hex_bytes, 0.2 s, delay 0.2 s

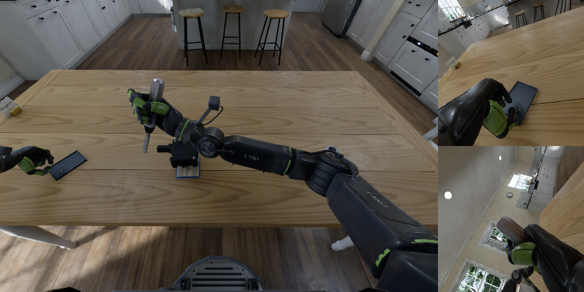R -216 244 331, -84 -43 -33, -38 1 93, 0, tips 35 66 101, 20 40 66, 5 39 66, -9 34 62, -22 33 58. L -588 528 345, 29 95 10, 31 0 -95, 2, tips 18 -35 107, 18 -60 108, 7 -43 75, -10 -41 66, -21 -39 60. Base. Head 0 50. Camera 571, 0 77 64, 100 0 0

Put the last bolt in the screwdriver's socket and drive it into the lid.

800800800800800800FFF8008008008008008008008008008008008008008008007EC7FE8BC7F380381BFB0800800800800800800800800800800800800800800800800800800800800
